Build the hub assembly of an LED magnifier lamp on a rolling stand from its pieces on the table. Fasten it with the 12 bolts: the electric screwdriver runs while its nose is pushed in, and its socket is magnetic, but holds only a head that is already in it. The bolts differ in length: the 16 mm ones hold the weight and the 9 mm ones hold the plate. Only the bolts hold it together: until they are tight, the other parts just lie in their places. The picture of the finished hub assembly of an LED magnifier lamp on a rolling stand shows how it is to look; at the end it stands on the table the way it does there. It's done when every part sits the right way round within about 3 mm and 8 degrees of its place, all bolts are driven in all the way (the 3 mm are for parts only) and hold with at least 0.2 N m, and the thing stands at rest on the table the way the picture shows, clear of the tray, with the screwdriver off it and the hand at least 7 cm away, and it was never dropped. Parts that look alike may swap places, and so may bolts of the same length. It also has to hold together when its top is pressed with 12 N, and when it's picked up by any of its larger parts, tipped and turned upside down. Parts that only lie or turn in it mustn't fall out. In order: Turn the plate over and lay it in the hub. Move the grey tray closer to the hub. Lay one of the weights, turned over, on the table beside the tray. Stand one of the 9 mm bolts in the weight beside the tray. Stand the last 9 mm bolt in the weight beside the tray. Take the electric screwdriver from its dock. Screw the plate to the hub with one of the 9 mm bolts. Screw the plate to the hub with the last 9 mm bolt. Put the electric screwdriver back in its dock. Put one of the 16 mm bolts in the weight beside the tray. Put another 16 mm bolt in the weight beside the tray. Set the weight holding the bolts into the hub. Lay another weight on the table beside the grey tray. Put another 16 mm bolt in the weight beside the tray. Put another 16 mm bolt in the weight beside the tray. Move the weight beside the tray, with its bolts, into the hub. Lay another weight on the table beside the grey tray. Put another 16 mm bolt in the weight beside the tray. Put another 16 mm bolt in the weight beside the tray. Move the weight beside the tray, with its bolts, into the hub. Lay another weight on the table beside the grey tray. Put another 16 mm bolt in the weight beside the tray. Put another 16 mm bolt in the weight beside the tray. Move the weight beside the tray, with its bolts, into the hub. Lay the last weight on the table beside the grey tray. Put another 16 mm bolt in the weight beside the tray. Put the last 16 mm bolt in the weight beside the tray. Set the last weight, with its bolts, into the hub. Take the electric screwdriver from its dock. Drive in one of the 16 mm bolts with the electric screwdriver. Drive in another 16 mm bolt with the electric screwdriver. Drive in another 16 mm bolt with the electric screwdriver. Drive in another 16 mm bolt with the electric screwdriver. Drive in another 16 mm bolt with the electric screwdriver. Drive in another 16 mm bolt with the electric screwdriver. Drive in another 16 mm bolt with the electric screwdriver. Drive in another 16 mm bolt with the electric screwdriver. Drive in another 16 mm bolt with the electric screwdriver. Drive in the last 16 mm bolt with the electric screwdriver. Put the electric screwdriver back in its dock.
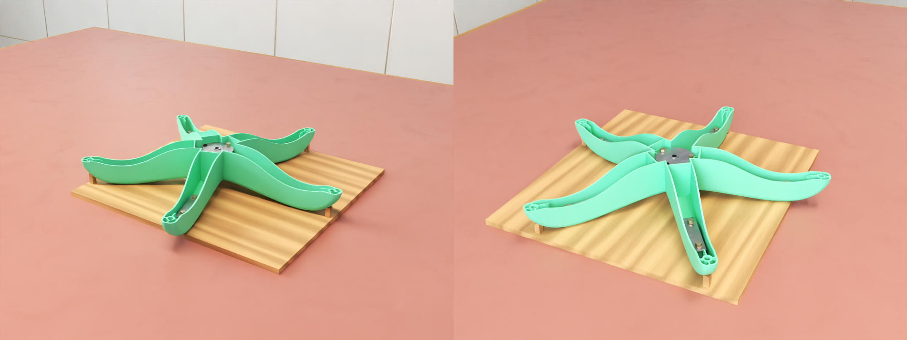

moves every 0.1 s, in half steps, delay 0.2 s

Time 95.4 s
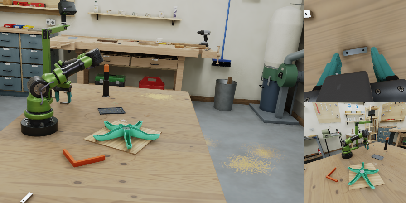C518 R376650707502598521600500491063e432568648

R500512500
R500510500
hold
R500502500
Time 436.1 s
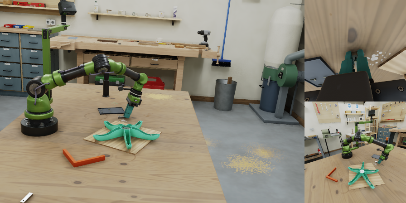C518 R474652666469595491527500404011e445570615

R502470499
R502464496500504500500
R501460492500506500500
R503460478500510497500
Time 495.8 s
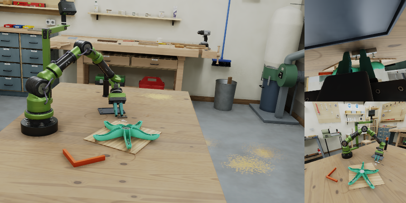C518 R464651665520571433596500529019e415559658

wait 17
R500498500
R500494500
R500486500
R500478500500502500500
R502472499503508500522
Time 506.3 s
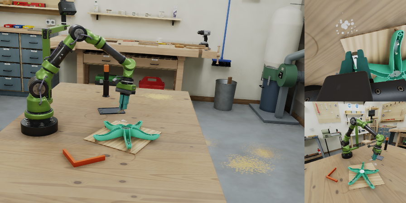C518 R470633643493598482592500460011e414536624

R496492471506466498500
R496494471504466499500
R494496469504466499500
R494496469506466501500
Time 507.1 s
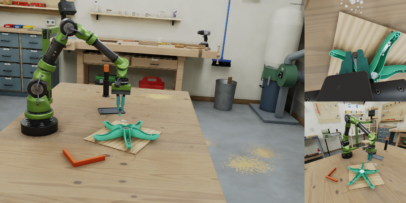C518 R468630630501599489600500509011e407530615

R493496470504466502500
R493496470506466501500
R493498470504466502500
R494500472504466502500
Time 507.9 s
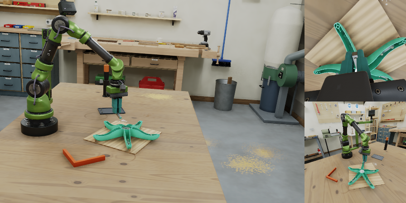C518 R465630616502600498579500561011e401527606

R496510488501486502500
R500508493
R500504497500498500500
hold
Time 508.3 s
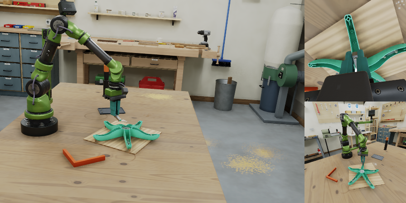C518 R463631613500600500570500572011e401527605

hold
hold
hold
hold
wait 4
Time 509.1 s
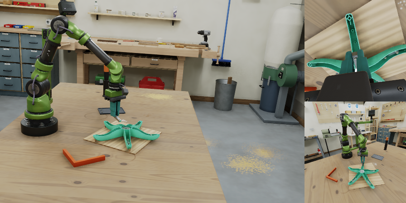C518 R463632613500600500569500573011e402527605

hold
R497504502
R493508508
R487516512
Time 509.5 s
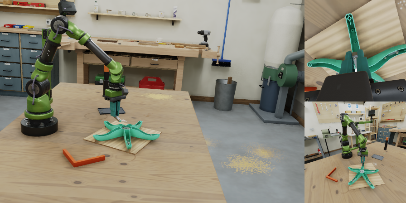C518 R463632613500600500569500572011e402527605

R480524517
R482526519
R486526515
R492526509
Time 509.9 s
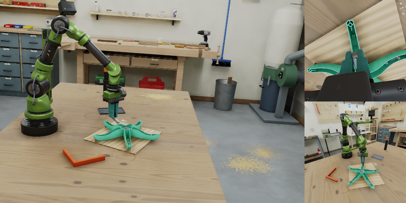C518 R461635615500600500569500572011e402527606

R495526504
R498522501
R498516501
R498512501
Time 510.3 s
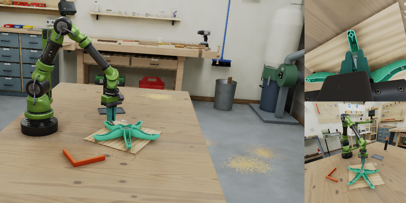C518 R459641617500600500569500573011e405529606

R498510501
R498506501
R498504501
hold
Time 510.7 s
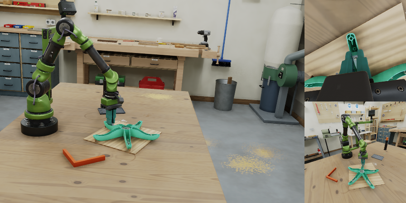C518 R458644618500600500569500573011e407530606

hold
hold
hold
hold
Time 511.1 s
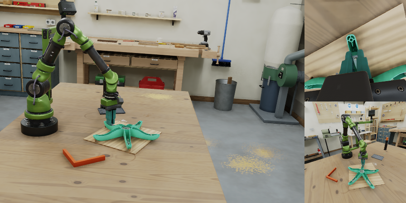C518 R458645618500600500569500573011e407530606

hold
R500500500500500500515
R500500500500500500504
hold
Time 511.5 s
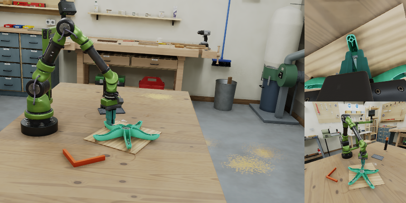C518 R458645618500600500569500573011e407530606

hold
hold
hold
hold
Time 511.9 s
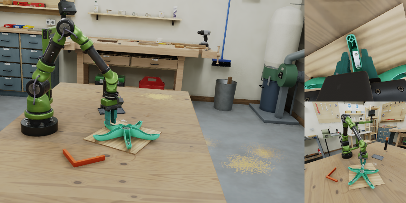C518 R458645618500600500569500573026e407530606

hold
hold
hold
hold
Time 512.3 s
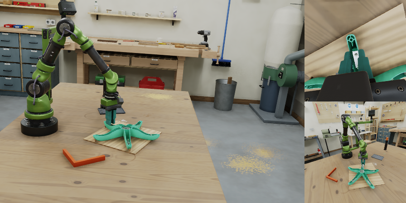C518 R458645618500600500569500573015e407530606

hold
hold
hold
hold
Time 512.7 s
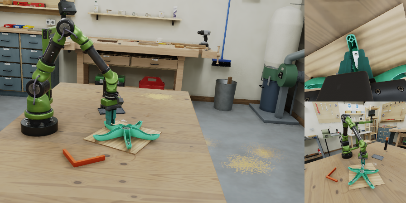C518 R458645618500600500569500573015e407530606

hold
hold
hold
hold
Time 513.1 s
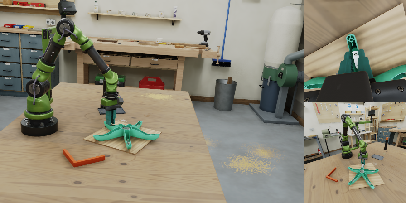C518 R458645618500600500569500573015e407530606

hold
hold
hold
hold
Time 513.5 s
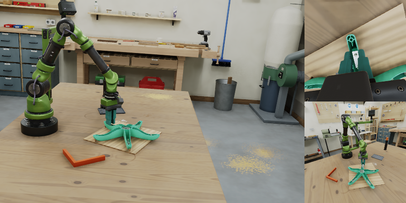C518 R458645618500600500569500573015e407530606

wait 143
R499496498
R499492498
R502486499498500497500
R506482498491500492500
R510486497484500485500
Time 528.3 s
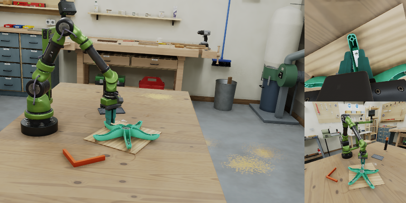C518 R458644618501600499569500573015e406529606

R516490495476500475500
R518494494472500469500
R519496496469500468500
R518498497473500470500
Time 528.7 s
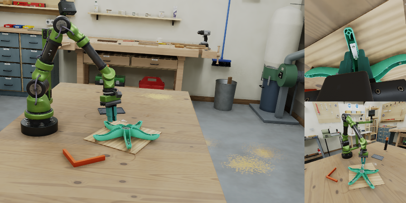C518 R461641617515598485569500573015e402527610

R515500496478500477500
R510502497485500484500
R506504498493500490500
R502504499
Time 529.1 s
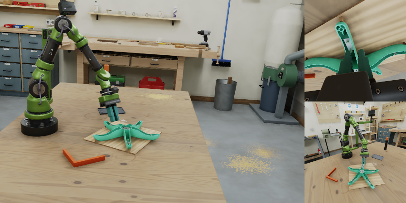C518 R464641616534588468568500573015e400528618

hold
hold
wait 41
R500504500
R499508498
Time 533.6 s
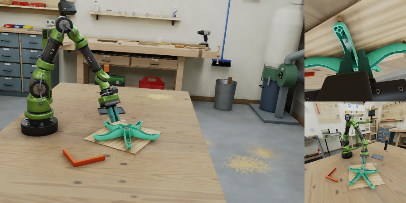C518 R465641616536587466568500573015e401528620

R499510498
R500510500
R501510502
R500510500
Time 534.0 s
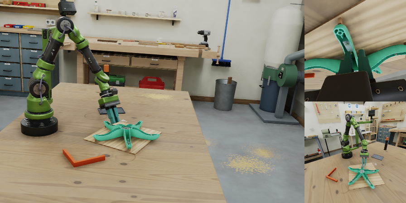C518 R465643616536587466568500573015e402529620

R500508500
R500506500
R498504501
hold
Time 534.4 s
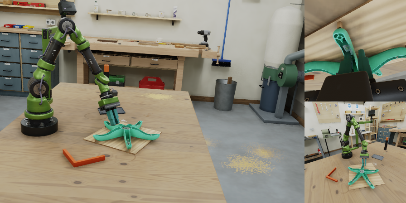C518 R465645616536587466568500573015e403530621

R498502501
hold
R498502501
hold
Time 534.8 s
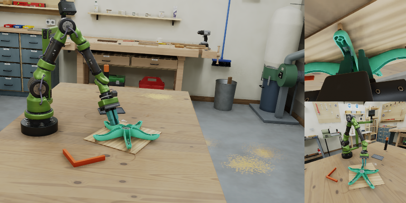C518 R464645616536587466568500573015e404530622

R498502501
R500502503
R500502503
R498502501
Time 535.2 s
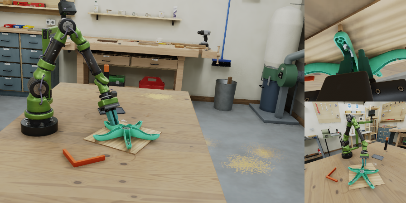C518 R464646616536587466568500573015e404530622

R500502500
hold
hold
hold
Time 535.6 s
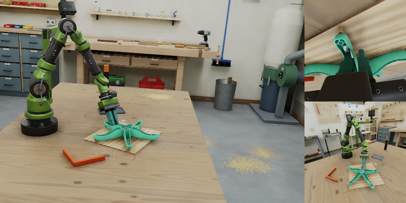C518 R464646617536587466568500573015e404530622

hold
hold
hold
hold
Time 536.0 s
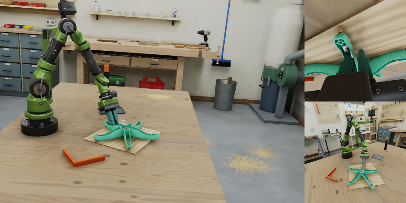C518 R464646617536587466568500573015e404530622

hold
hold
hold
hold
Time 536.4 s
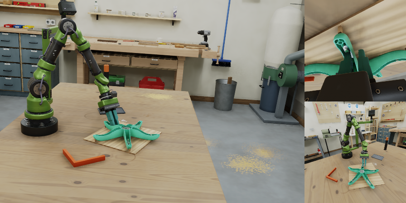C518 R464646617536587466568500573015e404530622

hold
hold
hold
hold
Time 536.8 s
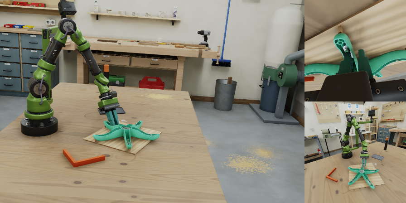C518 R464646617536587466568500573015e404530622

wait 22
R500498500
R500494500
R498486501
R497480500501500502529
R493478500506502508500
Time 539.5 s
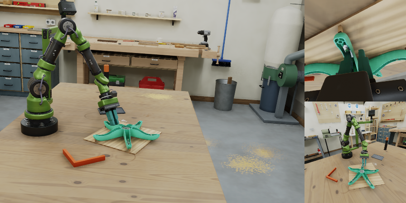C518 R464645617536587466568500573015e404530622

R489480506514502515500
R482484509522500523500
R474486509528500531500
R472488513531500534500
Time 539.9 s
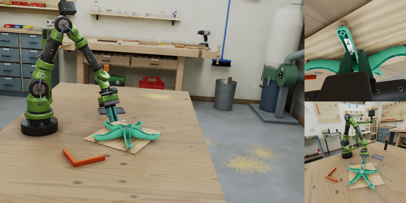C518 R462641617531590470569500572022e400528617

R474490515532498533500
R478492511526498525500
R486494508515500516500
R495498504507500510500
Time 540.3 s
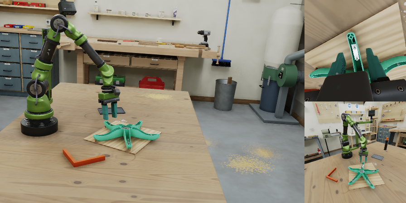C518 R457638620508599492569500572044e399526610

R498500501
hold
hold
hold
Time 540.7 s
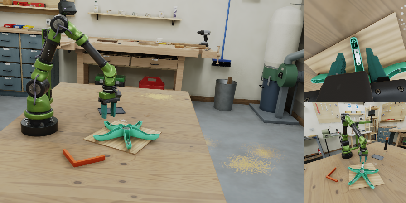C518 R455637621499600500569501572044e400527608

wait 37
R502498496500504500500
R504496489502510499518
R512492479503522500500
R516490468502532503500
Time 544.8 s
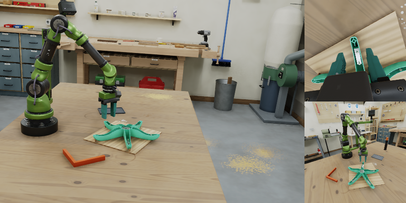C518 R455637620500600500571500571044e400527608

R520488460502542503500
R521488454503546500500
R518490451504548502500
R517492450504550502500
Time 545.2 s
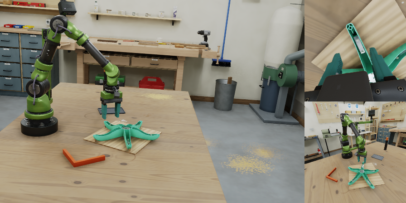C518 R459635612499600502587500550062e400527606

R519492448503550500500
R518492447503548500500
R514494445504548502500
R512494446504550499500
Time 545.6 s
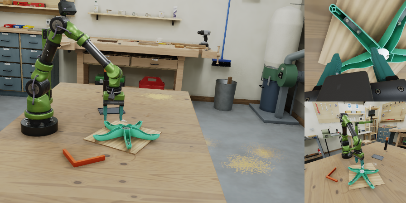C518 R463633600499600506600500509062e402528603

R511494444504550499500
R510494443504548499500
R507496442503548498500
R506494441503548498500
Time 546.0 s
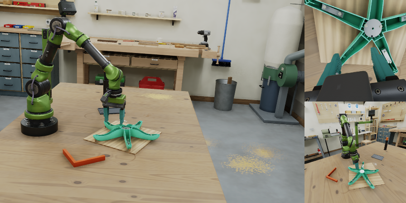C518 R466631587502600509596500471062e404529600

R504494439503548498500
R502496439503550498500
R499498438503550498500
R495498436503548498500
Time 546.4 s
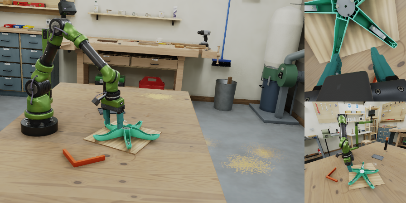C518 R466630575507599510581500441062e404529597

R493498438502548496500
R493498438502548496500
R488498437500548497500
R483498438500550497500
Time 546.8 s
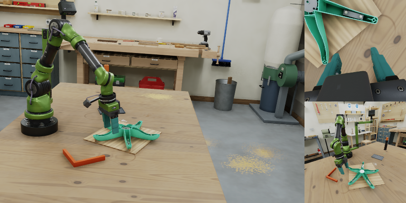C518 R465630560514599508549500413062e405530593

R478500441502550496500
R472500443501548494500
R466500445499548496500
R465500446499548496500
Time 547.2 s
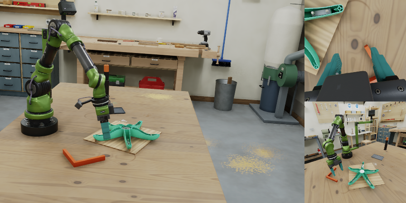C518 R461630548519598504518500402062e404530591

R463502450499548496500
R460502450499550496500
R457500450499550496500
R454500452498548497500
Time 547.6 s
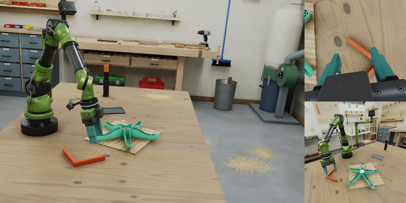C518 R453630536522597495480500402062e402530590

R454502455498548497500
R453504458498548497500e504502502
R450506457498550497500
R449504458498550497500
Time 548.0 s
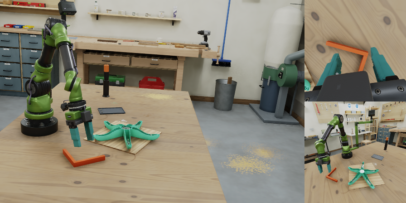C518 R443630526521597486445500416062e401529590

R446504461496548498500
R445504464497548500500
R444506465497548500500
R442506466496548498500
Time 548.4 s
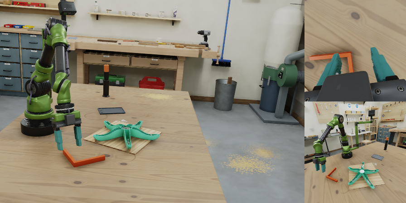C518 R431631517516596477418500443062e402530590

R440506467494550499500
R440506467494550499500
R442506463494548499500
R443508458496548501500
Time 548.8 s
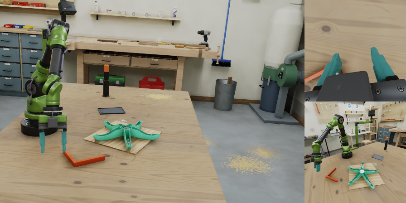C518 R418632509507595469403500478062e404531589

R446508451496550501500
R445508444496550501500
R443508440496548501500
R442508439496548501500
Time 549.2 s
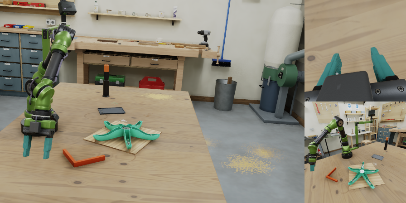C518 R406634499494594466401500516062e411536584

R437510440497548502500
R433512440497548502500
R428512441495550504500
R428512444495548504500
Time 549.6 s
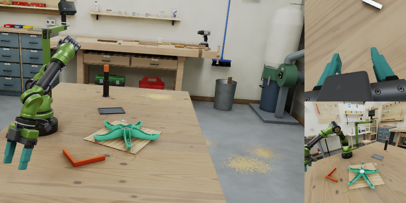C518 R392636486481593468414499551062e419546573

R426514448497546502500
R427518452497546502500e492570436
R440522463497538502500
R455522474497526502500
